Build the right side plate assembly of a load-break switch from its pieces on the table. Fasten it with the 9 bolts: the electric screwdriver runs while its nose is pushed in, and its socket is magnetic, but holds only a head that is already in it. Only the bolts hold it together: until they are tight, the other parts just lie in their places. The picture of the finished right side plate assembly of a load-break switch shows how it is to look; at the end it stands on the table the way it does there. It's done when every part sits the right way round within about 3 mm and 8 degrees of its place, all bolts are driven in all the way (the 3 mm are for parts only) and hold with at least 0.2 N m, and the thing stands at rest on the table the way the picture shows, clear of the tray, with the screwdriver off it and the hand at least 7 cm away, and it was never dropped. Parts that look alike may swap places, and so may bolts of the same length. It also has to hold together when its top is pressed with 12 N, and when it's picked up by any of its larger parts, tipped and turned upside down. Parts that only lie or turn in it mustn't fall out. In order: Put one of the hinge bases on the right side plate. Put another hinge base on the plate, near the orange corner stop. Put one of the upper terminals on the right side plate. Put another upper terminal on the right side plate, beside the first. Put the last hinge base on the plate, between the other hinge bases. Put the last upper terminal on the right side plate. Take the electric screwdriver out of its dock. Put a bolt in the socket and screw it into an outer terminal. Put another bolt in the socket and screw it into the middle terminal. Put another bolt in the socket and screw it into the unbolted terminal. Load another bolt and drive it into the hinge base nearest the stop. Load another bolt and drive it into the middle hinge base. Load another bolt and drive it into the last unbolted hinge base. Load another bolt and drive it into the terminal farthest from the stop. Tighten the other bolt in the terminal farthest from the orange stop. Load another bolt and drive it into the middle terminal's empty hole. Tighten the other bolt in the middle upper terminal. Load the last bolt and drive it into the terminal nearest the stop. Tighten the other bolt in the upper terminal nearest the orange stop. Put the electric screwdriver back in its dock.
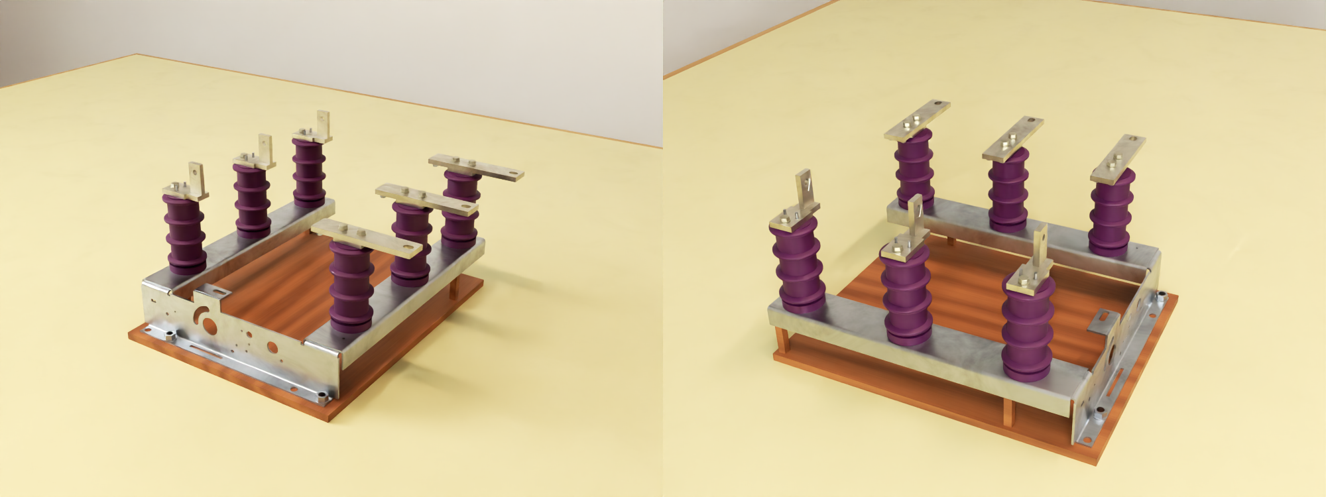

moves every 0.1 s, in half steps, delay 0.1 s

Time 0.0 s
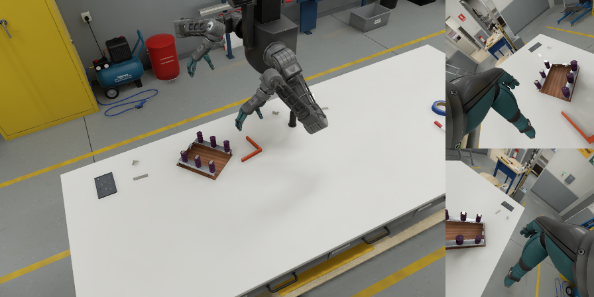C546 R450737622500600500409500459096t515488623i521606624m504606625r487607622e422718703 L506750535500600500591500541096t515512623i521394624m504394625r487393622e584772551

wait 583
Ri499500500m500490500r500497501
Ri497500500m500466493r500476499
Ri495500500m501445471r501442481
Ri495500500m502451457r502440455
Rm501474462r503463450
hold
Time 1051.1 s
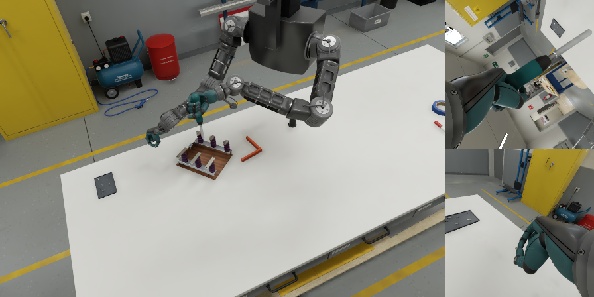C546 R379807561478594475424500565000t518538606i520551608m507544566r490541560e460767632 L447706498454510412588493453000t536438603i520465571m506466571r491469565e574725512

R520500448500492500500e498488476 Lm500490485 B501500478
R518498448500490500500 B500501479
R521500452500490500500 B500501479
R522500454500492500500 B500501479
R517498453500492500500 Lr498489490 B500501480
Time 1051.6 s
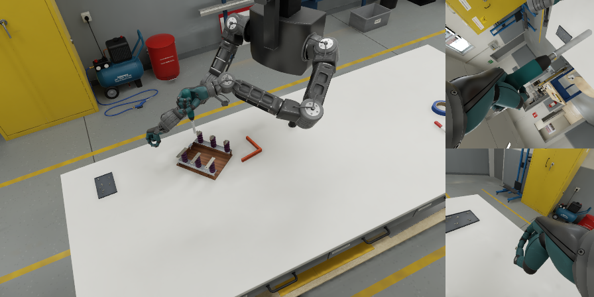C546 R379807561478594475424500565000t518538606i520551608m507544566r490541560e461764632 L436706506447510416584492446000t536438603i520465571m506466571r491469565e565725511

R518498454500492500500 B501501481
R518502456500492500500 B501501481
R516500457500494500500 B500501482
R517500459500494500500 B500500483
R515498461498492500500 Lm499490485 B500500483
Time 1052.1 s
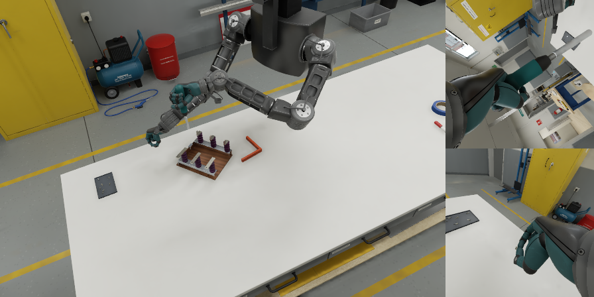C546 R379807561478594475425500566000t518538606i520551608m507544566r490541560e462761630 L428706515441510420580493440000t536438603i520465571m506466571r491469565e556725510

R513498462498492500500 B500501483
R516500463500494500500 B501501484
R514500464500494500500 Lr499489491 B501501485
R512498464500494500500 B500500486
R513502470500496500500 Lm500490485 B500500487
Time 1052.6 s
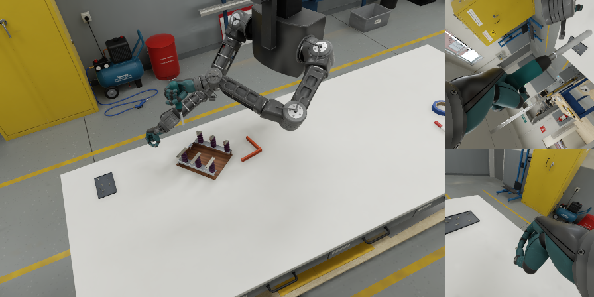C546 R378807561478594474424500565000t518538606i520551608m507544566r490541560e463758630 L421706522436510424576493435000t536438603i520465571m505466571r491469565e549725509

R511500470500496500500 B500500487
R511498470500494500500 B500501488
R510498473 Lr500489490 B500501489
R510500475500496500500 B500500490
R509500477500496500500 Lm501490485 B500500490
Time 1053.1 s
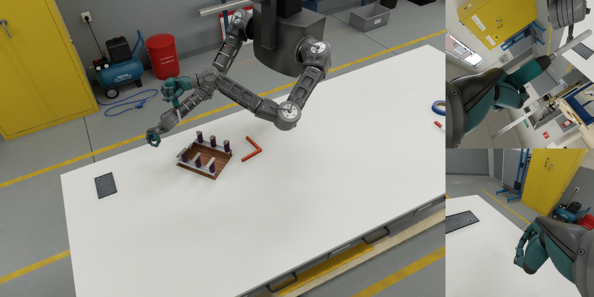C546 R379807561478594475425500566000t518538606i520551608m507544566r490541560e464755629 L417706528433510427573493432000t536438603i520465571m505466571r491469565e543725509

R505500480500496500500 B500500491
R506500482 B500501492
R506498482500498500500 B500501493
R508500482500496500500 B500500493
R504500484 Lr499489491 B500500494
